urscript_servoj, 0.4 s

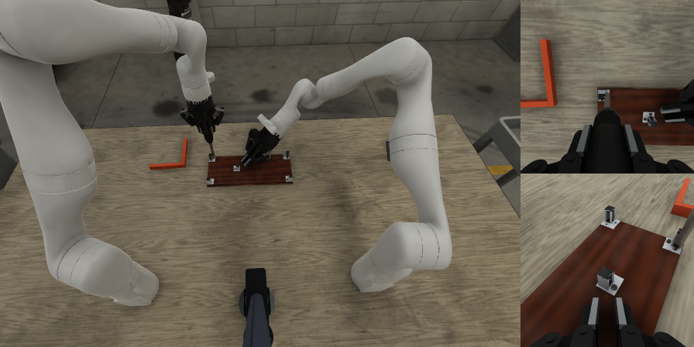R joints -6 69 -37 81 -19 53 119, 479 9 39, -39 68 -61, 87 50 0, 13. L joints 23 29 -1 91 2 57 -25, 509 140 187, 4 0 -100, 0 -100 0, 28. Camera -90 -4 813, 55 -3 -84, -5 -100 0
servoj([-0.1118, 1.2091, -0.6543, 1.4173, -0.3247, 0.9246, 2.0832]) # right
rq_move(217) # right
servoj([0.3965, 0.5068, -0.0217, 1.5938, 0.0381, 1.0008, -0.4350]) # left
rq_move(171) # left

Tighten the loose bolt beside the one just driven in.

servoj([-0.1106, 1.2107, -0.6518, 1.4183, -0.3237, 0.9211, 2.0823]) # right
rq_move(216) # right
servoj([0.3963, 0.5097, -0.0216, 1.5995, 0.0384, 0.9926, -0.4352]) # left
rq_move(254) # left
